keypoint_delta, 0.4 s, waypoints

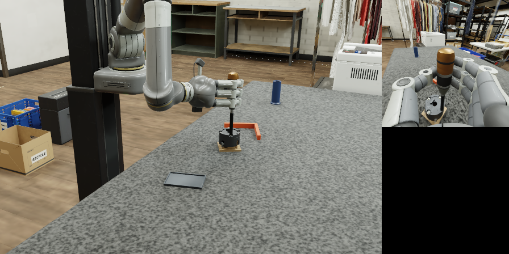R 137 356 1270, 82 11 56, 57 -4 -82, 31, tips 0 -30 175, 30 24 178, 0 24 178, -30 25 177. Base. Camera 1339, 0 36 93, 100 0 0

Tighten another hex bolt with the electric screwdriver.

R500504496509491488492495513t500520493i500490497m500488496r500490497 B500500500
